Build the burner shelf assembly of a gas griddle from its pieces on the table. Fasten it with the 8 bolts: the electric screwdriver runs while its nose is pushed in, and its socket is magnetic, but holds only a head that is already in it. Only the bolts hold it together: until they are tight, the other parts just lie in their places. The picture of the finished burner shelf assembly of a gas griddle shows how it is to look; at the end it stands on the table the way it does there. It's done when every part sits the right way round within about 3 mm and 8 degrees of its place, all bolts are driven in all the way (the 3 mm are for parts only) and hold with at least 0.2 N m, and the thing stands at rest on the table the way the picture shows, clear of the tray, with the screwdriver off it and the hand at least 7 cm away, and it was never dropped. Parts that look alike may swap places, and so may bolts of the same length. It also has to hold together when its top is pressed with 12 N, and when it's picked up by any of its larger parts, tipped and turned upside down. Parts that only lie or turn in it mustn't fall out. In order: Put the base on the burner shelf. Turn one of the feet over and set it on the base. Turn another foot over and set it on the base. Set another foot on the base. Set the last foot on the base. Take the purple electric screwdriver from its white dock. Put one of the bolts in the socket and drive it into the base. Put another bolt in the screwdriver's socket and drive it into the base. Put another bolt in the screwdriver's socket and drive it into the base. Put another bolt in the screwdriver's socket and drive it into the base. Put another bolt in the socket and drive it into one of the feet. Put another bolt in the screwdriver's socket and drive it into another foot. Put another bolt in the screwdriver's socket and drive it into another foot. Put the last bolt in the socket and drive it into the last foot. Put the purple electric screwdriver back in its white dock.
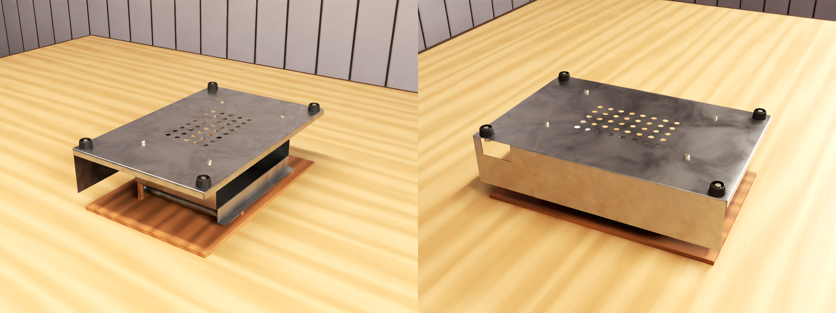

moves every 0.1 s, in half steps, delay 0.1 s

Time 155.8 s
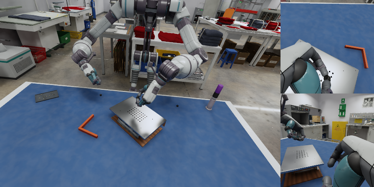C536 R439632447558579482515468407014t525534633i526582636m509554592e381600591 L507627407450575542512457590002t524460633i527428635m509445581e613587495

R491532531511496538500 L584506464461530474500
R491534533511496538500 L586508466464528472500
R493538535511496538500 L586508466464528472500e549472507
R493542537509496538500 L586508466463528474500
R492548539511494538500 L588510466463528474500
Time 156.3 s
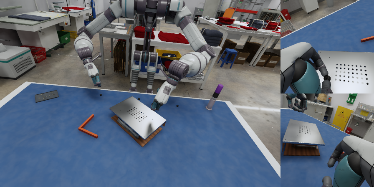C536 R436642456528596491527483405014t525534633i526582636m509554592e373591592 L530630398480595523529484594002t524460633i527428635m509445581e625580495

R493548537511494534500 L579516471467526477500
R491544533508496529500 L566522475471522480500
R492538527507496523500 L545528484480514485500
R495532523506496517500 L519528495
R496518514505498509500 L505518497
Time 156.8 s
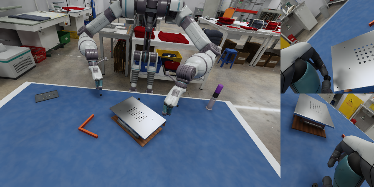C536 R432653465503600498534498406014t525534633i526582636m509554592e373591593 L548636391500600501545499589002t524460633i527428635m509445581e635577500

hold
R498502502 L500504500500500500500
hold
R500500500500500502500 L500500502
hold
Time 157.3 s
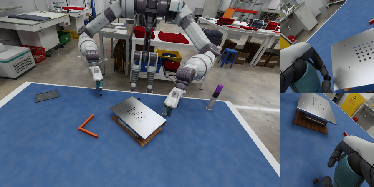C536 R432655467500600500534500406014t525534633i526582636m509554592e373591593 L548638390500600500545500589002t524460633i527428635m509445581e635578501

hold
hold
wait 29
L500510500
L500526500e500504502
L500544502
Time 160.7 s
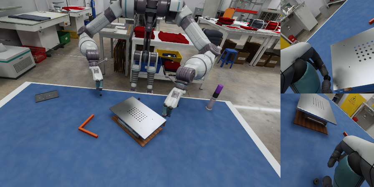C536 R432655466499600500534500406014t525534633i526582636m509554592e373591593 L548639391500600500545500589002t524460633i527428635m509445581e635578501

L502554502
R500500500 L502548502
L500534500
L500516498
R500500500 L500512500
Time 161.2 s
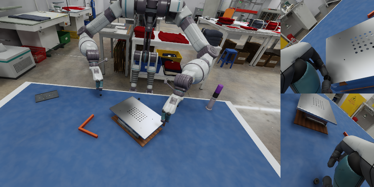C536 R432655466499600499534500406014t525534633i526582636m509554592e373591593 L548649391500600501545500589002t524460633i527428635m509445581e633582502

L500508500
hold
hold
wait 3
Lt500498499i500502499
Lt500499500i500501500
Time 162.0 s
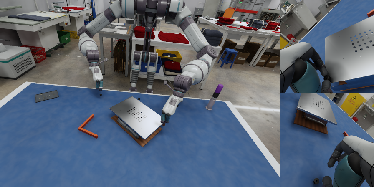C536 R432655466499600500534500406014t525534633i526582636m509554592e373591593 L548651391500600500545500589002t524460633i527428635m509445581e633583502

Lt500501500i500499500
hold
Lt500501500i500499500
Lt500501500i500499500
Lt500504500i499496500
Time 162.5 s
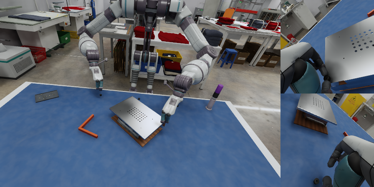C536 R432655466499600500534500406014t525534633i526582636m509554592e373591593 L548651391500600500545500589005t524461633i527427635m509445581e633583502

Lt500507501i499491500m500501504
Lt500505500m500500507
Lt500502500m500500508
Lt501499500m500500507
hold
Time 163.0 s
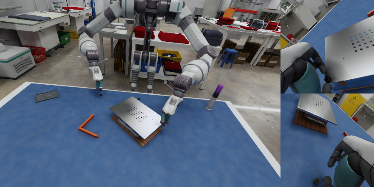C536 R432655466499600500534500406014t525534633i526582636m509554592e373591593 L548651391500600500545500589015t524467633i526418635m509446589e633583502

Lm500500503
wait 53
R500502500
R500516500 L500496500
R498534502 L500490500
R498558502500500498500 L500478500
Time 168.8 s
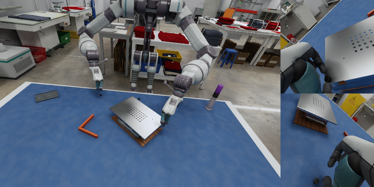C536 R432656466499600499534500406014t525534633i526582636m509554592e373592593 L548651391500600500545500589014t524466633i526418635m509446593e633582502

R498572502500500498500 L500468500
R500566502 L500454500
R500546502 L500444500
R500528500 L500446500
R498518502 L500464500e509480493
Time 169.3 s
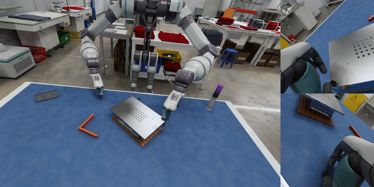C536 R432670467500600500534500406014t525534633i526582636m509554592e378597594 L548643391500600500545500589014t524466633i526418635m509446593e635579501

R500510502 L500484500
L500492498
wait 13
R500502500
hold
R500504500
Rt499502500i500497500
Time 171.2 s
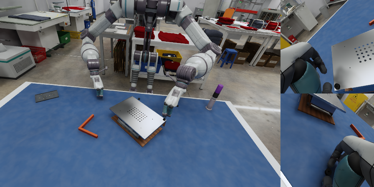C536 R431674467500600500534500406014t525534633i526582635m509554592e378598594 L548636391500600500545500589014t524466633i526418635m509446593e636577500

R500502500t499505500i500495500
hold
Rt500503500i500495500
Ri500496500
Rt500501500i500496500
Rt500503500i500496500
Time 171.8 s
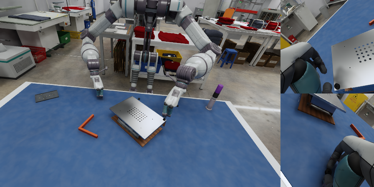C536 R431674467500600500534500406006t524539633i527575635m509554592e378598594 L548636391500600500545500589014t524466633i526418635m509446593e636577500

Rt500499500i500500501
Rt500501499i500499499m500500499
Rt501502499i501498499m500500496
Rt501503499i500498499
Rt501504499i501497499m500500496
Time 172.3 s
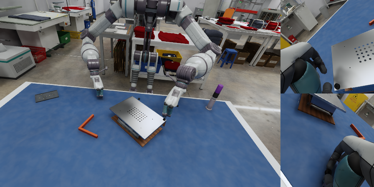C536 R431674467500600500534500406005t524539633i527574635m509554592e378598594 L548636391500600500545500589014t524466633i526418635m509446593e636577500

Ri500497499m500500496
R500502500m500500496
Rm500500496
Rm500500496
Rm500501497
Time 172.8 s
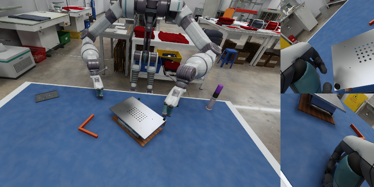C536 R431674467500600500534500406004t524540633i527573635m509554584e378598594 L548636391500600500545500589014t524466633i526418635m509446593e636577500

Rm500501498e491490495
hold
L500500500
hold
hold
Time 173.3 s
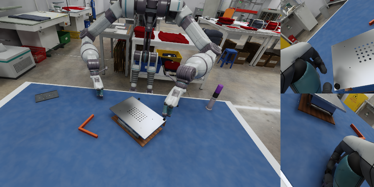C536 R431674467500600500534500406004t524540633i527573634m509555581e377596593 L548636391500600500545500589014t524466633i526418635m509446593e636577500

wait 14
Rt500503499
hold
hold
hold
hold
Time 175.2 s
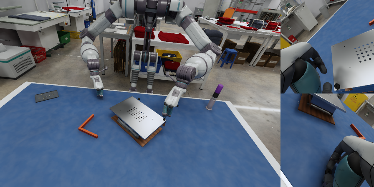C536 R431674467500600500534500406004t524540633i527573634m509555581e377596593 L548636391500600500545500589014t524466633i526418635m509446593e636577500

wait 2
R500496500 L495498505503496508500
R500490500 L490496513508488517500
R500482498 L485494520512480528500
R500470498 L480492527515476537500
R504452499499498494500i501497499 L475494535520472541500
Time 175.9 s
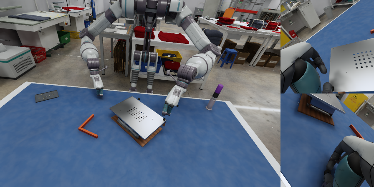C536 R431671467500600500534500406002t524541633i527572634m509555581e377596593 L545635394485599506536500593014t524466633i526418635m509446593e637579502

R507434497496498483500t500503499 L470492540524470546500
R511432494494496471500 L463492547526470546500
R515442492492496460500 L460494555526470546500
R520452491489494454500t501503499 L453494558528470546500e509540548
R520454487489494450500i500497500e489482508 L451496560530470547500
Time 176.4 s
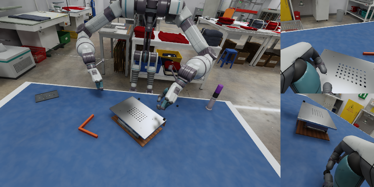C536 R435656465522597495536487407002t524541633i528572634m509555581e370587594 L534632406444582515511489599014t524466633i526418635m509446593e640589513

R523450483489494450500 L449496561532472545500
R527450482491494452500t500504499i500497499 L448502563534474545500
R533452481489494452500i500496499 L448500563536476546500
R537454481489494450500 L446500565536476544500
R537458483489492450500 L442502568538478544500
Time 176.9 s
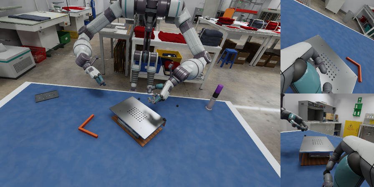C536 R443643461557582490532467411002t524541633i527571635m509555581e373591596 L521630421416551517498465594014t524466633i526418635m509446593e639601526

R537460481489492452500 L437504572538478542500
R539466479489492452500t501505498 L432504575538480542500
R539470479489492450500 L428502578539482540500e466554564
R544476478489490450500 L426504578535486535500
R548478475489490452500 L425504572530488531500
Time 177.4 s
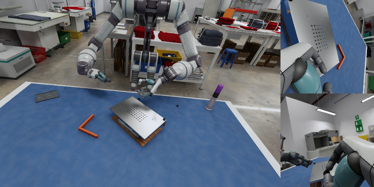C536 R455631456589545489517446418002t524541634i527571636m509555581e394613594 L501628441401507508501432573014t524466633i526418635m509446593e632615542

R552484473490490456500 L428502552519494519500
R550490475492490460500 L433498529511498510500
R546494476493492467500e567532455 L446496508
R539500481496494475500 L459500504
R524500489498496486500 L476498501
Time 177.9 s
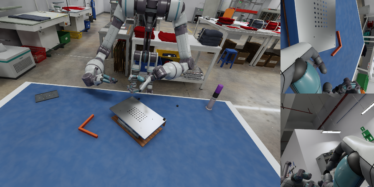C536 R468626450599511494503436423002t524541634i527571636m509555581e416627583 L485627450400494504507424565014t524466633i526418635m509446593e619625550

R510500497
Ri501497498 L500500502
hold
Rt501504498
hold
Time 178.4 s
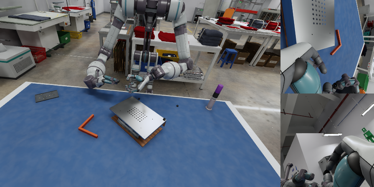C536 R470626450600507496501436423002t524541634i527571635m509555581e420628580 L482627451400494504507424565014t524466633i526418635m509446593e617625549

hold
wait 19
Rt501505498
hold
hold
hold
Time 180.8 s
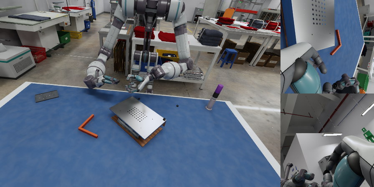C536 R470626450600507496501436423002t524541634i527571635m509555581e420628580 L483627451400494504507424565014t524466633i526418635m509446593e617625549

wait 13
L494500499500502498500
L488498500499506496500
L478496499497510492500
L468496499498514486500
L460496500498516486500
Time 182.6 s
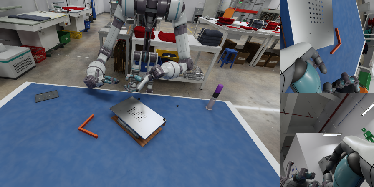C536 R470626450600507496501436423002t524541634i527571635m509555581e420628580 L480627451400497508507424565014t524466633i526418635m509446593e616625546

L458496500500516486500
L461500502499510490500
L469498504
L477504507
L485500504
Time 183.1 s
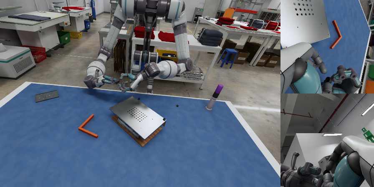C536 R470626449600507496501436423002t524541634i527571635m509555581e420628580 L470627451402507518507424565014t524466633i526418635m509446593e610623536

L492500501
hold
Ri500497499
hold
hold
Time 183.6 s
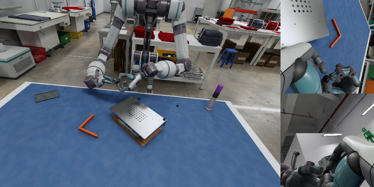C536 R470626450600507496501436423002t524541634i527571635m509555581e420628580 L468627452402507518507424565014t524466633i526418635m509446593e608623536

hold
Lt500498500i500502500
Lt500495500i501505500
hold
Li501505500
Li500505500
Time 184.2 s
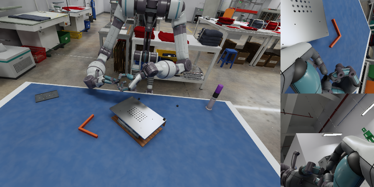C536 R470626450600507496501436423002t524541634i527571635m509555581e420628580 L468627452402507518507424565008t525462633i527422635m509446593e608623536

Lt500504500i500505500
Li500505500
Li501505500
L500500500500502500500t500499500i500501500
Rt500504498 Lt500496499i500501498m500500498
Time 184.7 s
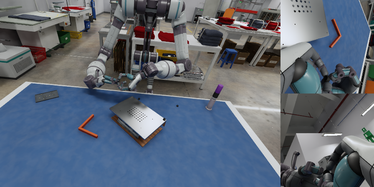C536 R470626450600507496501436423002t525541634i527571635m509555581e420628580 L468627452402507518507424565007t524465633i527429636m509446593e608623536

Li500502498m500501496
Lt500496499i501504499
Lm500500496
Lt500496499m500500496
Li500504498m500500496
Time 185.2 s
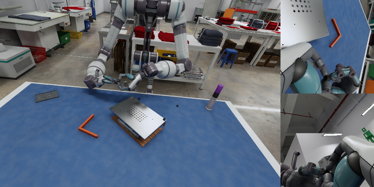C536 R470626450600507496501436423002t524541634i527571635m509555581e420628580 L468627452402507519507424565004t524462633i527429636m509446588e608623536

Lm500500496
Lm500500496
Lm500499497
Lm500499498
hold
Lm500499499
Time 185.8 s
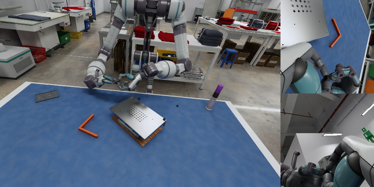C536 R470626450600507496501436423002t524541634i527571635m509555581e420628580 L468627452402507519507424565004t524461633i527429635m509445581e608623536

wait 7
Rt500503499i501498499
Rt500501500i500499500
Rt500499500i500501500
hold
Rt500498500i500502500
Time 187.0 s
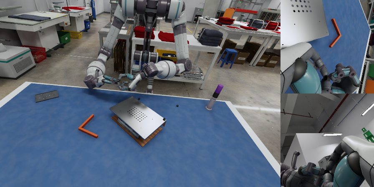C536 R470626450600507496501436423002t524541634i527571636m509555581e420628580 L468627452402507519507424565004t524461633i527429635m509445581e608623536

Rt500498500
Rt500496500i499504500
Rt500494500i499508500m500499504
Rt500494500i499509500m500500507
Rt500497500i499506500m500500508
